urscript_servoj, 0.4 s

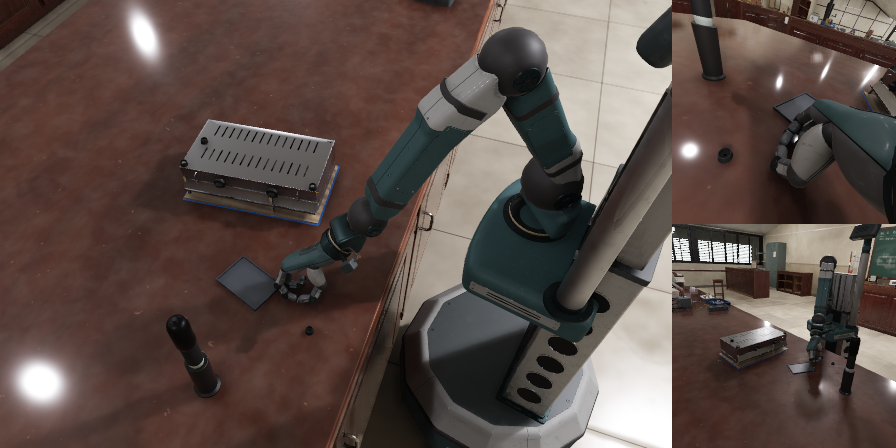R joints -47 22 127 -14 40, 391 410 -3, -13 43 -89, 96 28 -1, 0, tips 18 36 106, 19 54 108, 7 44 67. Torso joints 439. Base. Camera 13 847 944, 34 -53 -78, -84 -53 -1
servoj([-0.8288, 0.3841, 2.2232, -0.2363, 0.7019])
rq_move(255)
set_thumb([0.018, 0.036, 0.106])
set_index([0.019, 0.054, 0.108])
set_middle([0.007, 0.044, 0.067])
set_torso([0.439])
set_base([0.000, 0.000, 0.0000])

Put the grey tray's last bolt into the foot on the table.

rq_move(239)
set_thumb([0.018, 0.032, 0.106])
set_index([0.018, 0.062, 0.108])
set_middle([0.007, 0.044, 0.074])
set_base([0.000, 0.000, -0.0004])
